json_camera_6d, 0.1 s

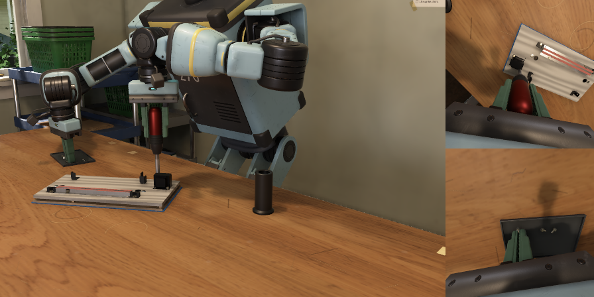R -452 28 1415, 6 95 31, -68 -19 71, 2. L -159 -40 1138, 1 96 26, -100 1 -1, 33. Base. Camera 409, 0 -97 -26
{"right": {"position": [-0.452, 0.028, 1.415], "rotation": [-0.732, 0.258, -0.630, -0.678, -0.189, 0.711], "gripper": 0.002}, "left": {"position": [-0.159, -0.040, 1.138], "rotation": [0.011, 0.262, -0.965, -1.000, 0.009, -0.009], "gripper": 0.033}, "base": [0.000, 0.000, 0.000]}

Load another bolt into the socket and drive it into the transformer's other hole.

{"right": {"position": [-0.452, 0.028, 1.415], "rotation": [-0.732, 0.260, -0.629, -0.678, -0.188, 0.711], "gripper": 0.001}, "left": {"position": [-0.160, -0.035, 1.139], "rotation": [0.011, 0.260, -0.966, -1.000, 0.006, -0.010], "gripper": 0.023}, "base": [0.000, 0.000, 0.000]}
